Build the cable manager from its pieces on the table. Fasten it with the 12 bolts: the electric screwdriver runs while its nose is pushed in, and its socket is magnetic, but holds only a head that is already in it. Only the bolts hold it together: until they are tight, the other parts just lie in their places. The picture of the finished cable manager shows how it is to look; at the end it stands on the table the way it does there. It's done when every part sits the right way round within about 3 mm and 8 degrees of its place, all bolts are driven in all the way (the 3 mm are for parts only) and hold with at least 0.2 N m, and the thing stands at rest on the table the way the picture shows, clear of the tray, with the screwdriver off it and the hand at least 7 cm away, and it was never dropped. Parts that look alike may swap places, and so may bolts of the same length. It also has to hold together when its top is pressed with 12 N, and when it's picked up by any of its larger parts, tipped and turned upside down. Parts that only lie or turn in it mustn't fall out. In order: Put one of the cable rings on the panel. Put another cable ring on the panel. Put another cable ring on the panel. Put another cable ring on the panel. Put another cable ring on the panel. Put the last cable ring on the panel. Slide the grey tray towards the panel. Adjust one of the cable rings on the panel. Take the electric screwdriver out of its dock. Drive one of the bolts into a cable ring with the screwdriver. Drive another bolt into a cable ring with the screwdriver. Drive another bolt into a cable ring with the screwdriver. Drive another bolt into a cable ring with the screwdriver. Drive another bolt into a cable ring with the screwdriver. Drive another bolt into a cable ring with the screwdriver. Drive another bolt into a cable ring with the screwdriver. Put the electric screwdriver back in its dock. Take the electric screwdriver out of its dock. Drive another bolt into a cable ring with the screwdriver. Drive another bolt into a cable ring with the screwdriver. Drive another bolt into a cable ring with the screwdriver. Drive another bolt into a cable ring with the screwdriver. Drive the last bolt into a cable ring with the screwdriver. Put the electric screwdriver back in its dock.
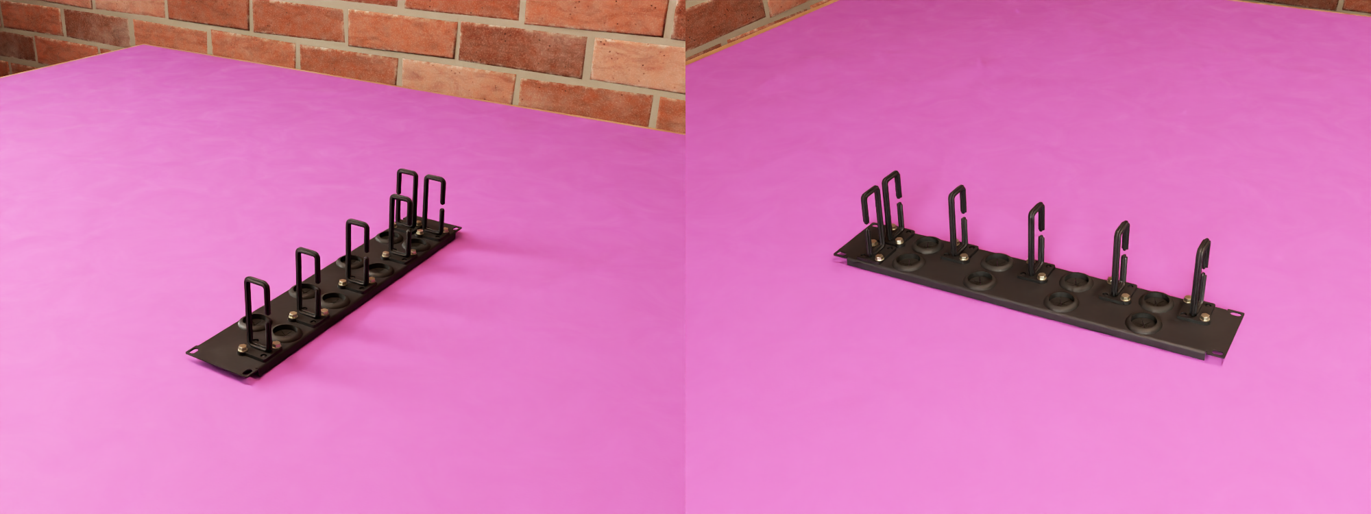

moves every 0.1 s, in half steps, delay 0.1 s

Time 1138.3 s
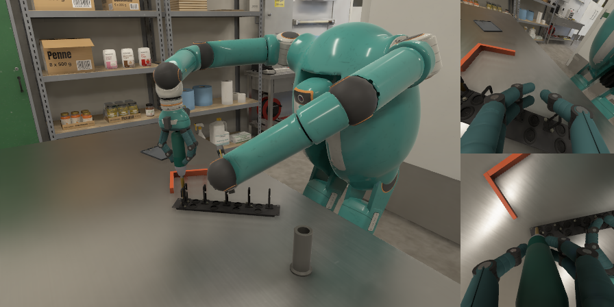C521 R462590473506600501595495468026t500478645i512520646m488522646e474525545 L499604466508547588597477503008t500513646i512488647m488488646e557537408

R499492498
R498480501
R496464501
R493442501 L499506498m500489503
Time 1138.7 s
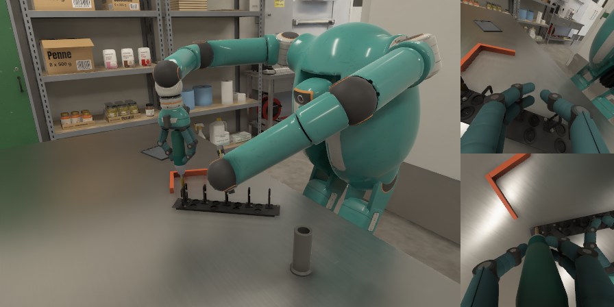C521 R461587473506600501595495468026t500478645i512520646m488522646e474523545 L499604466508547588597477503007t500513646i512488647m488489646e557537408

R493438501 L499504498
R493446501 L499496498
R494464499 L497486500
R496482501 L497480500
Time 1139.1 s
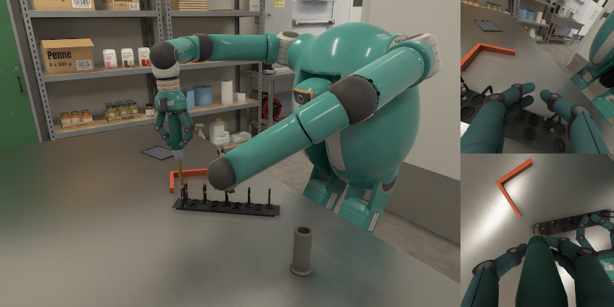C521 R460576473506600501595495468026t500478645i512520646m488522646e474518545 L500604465508547588597477504009t500513646i512488647m488486647e558536408

L498482501m500503499
R500498500 L500490500m500508498
Lm500508498
Lm500505499
